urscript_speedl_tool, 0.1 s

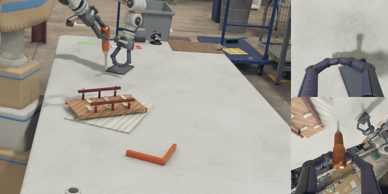R -116 449 1809, 56 67 50, -21 -46 86, 29, tips 0 -24 145, 0 21 146. L -63 694 2153, -21 95 -25, -80 -2 60, 0, tips 0 7 129, 0 -6 129. Base. Camera 739, 3 36 93, 100 -9 0

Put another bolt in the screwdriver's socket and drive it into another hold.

speedl(in_tool([0.054, 0.089, 0.146, -0.34, -0.20, 0.39]), a=5) # right
rq_move(227) # right
set_thumb([0.000, 0.000, 0.000]) # right
set_index([0.000, 0.000, 0.000]) # right
speedl(in_tool([0.159, -0.047, 0.058, 0.40, 0.85, -1.32]), a=5) # left
rq_move(255) # left
set_thumb([0.000, -0.011, -0.009]) # left
set_index([0.000, 0.010, 0.000]) # left
set_base([0.000, 0.000, 0.00])
